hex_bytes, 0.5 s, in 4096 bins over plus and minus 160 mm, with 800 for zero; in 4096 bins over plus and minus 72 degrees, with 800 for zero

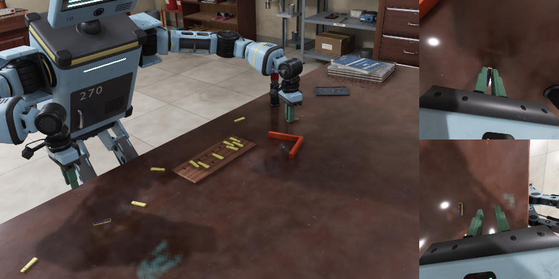R -457 628 945, 1 100 1, -68 0 73, 26. L 264 715 1431, 0 100 0, -31 0 95, 11. Base. Camera 731, -4 48 88, 100 8 0

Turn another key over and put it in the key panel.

5916D2718818679901C309417925C57FA83D7D6FF7800800800
